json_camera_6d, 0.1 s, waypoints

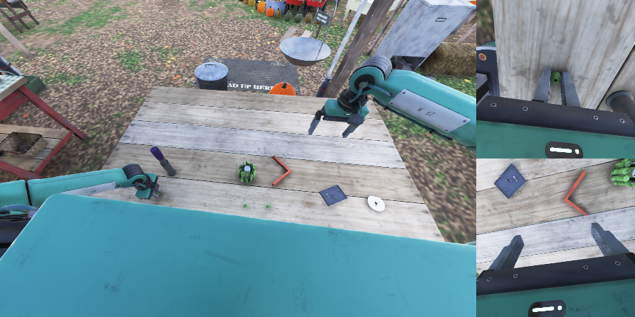R 323 -94 568, -1 53 85, -99 -10 6, 110. L -411 176 801, 0 53 85, 8 -85 53, 17. Base. Camera 791, 0 -53 -85
{"right": {"position": [0.323, -0.094, 0.568], "rotation": [-0.120, 0.842, -0.527, -0.993, -0.105, 0.058], "gripper": 0.110}, "left": {"position": [-0.411, 0.176, 0.801], "rotation": [-0.997, -0.064, 0.041, 0.076, -0.845, 0.529], "gripper": 0.017}, "base": [0.000, 0.000, 0.000]}

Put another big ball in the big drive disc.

{"right": {"position": [0.324, -0.094, 0.568], "rotation": [-0.118, 0.842, -0.527, -0.993, -0.103, 0.057], "gripper": 0.110}, "left": {"position": [-0.410, 0.175, 0.800], "rotation": [-0.997, -0.064, 0.041, 0.076, -0.846, 0.528], "gripper": 0.000}, "base": [0.000, 0.000, 0.000]}
